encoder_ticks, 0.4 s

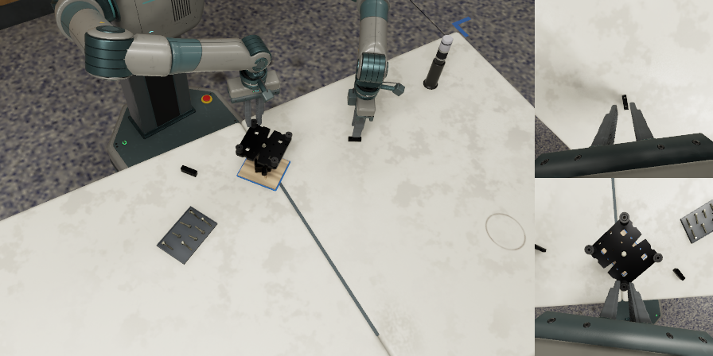R joints 118 11 -114 102 -65 68 -80, 542 15 906, -1 -1 -100, -34 -94 1, 19. L joints 88 41 -88 84 -92 90 -85, 687 287 816, -1 0 -100, 78 -62 -1, 29. Torso joints 575. Base. Camera 1322 -527 2128, -42 32 -85, 59 81 1
3392,2174,745,3205,1312,2826,1135,19,3048,2509,1044,3003,1005,3075,1081,29,575,0,0,2048

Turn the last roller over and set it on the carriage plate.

3353,2188,793,3204,1273,2870,1156,8,3046,2508,1043,3001,1004,3074,1081,29,576,0,0,2048
